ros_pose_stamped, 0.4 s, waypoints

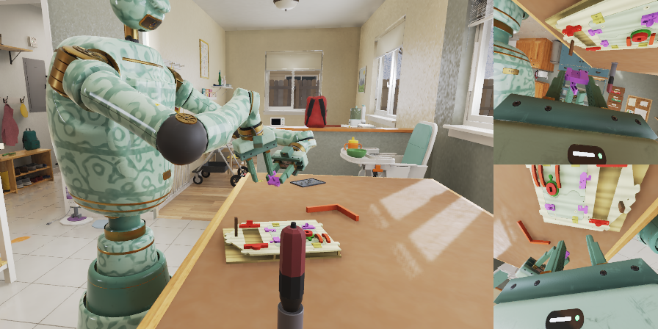R 446 -17 195, 21 27 -94, -83 -47 -31, 39. L 478 83 161, -42 -78 -47, 87 -49 3, 40. Base. Camera 537 -912 410, -15 97 -20, 99 15 0
right_pose: {position: {x: 0.4458, y: -0.0173, z: 0.1955}, orientation: {x: -0.857, y: 0.487, z: -0.025, w: 0.169}}
right_gripper: {position: 0.0392}
left_pose: {position: {x: 0.4784, y: 0.0827, z: 0.1610}, orientation: {x: 0.741, y: 0.428, z: -0.439, w: 0.272}}
left_gripper: {position: 0.0396}
base: {forward: 0.0000, left: 0.0000, turn_left: 0.000}

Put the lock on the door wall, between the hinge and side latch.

right_pose: {position: {x: 0.4428, y: -0.0191, z: 0.2019}, orientation: {x: -0.871, y: 0.432, z: -0.038, w: 0.231}}
left_pose: {position: {x: 0.4689, y: 0.0226, z: 0.1542}, orientation: {x: 0.728, y: 0.407, z: -0.461, w: 0.302}}
left_gripper: {position: 0.0298}
base: {forward: -0.0001, left: 0.0006, turn_left: 0.000}
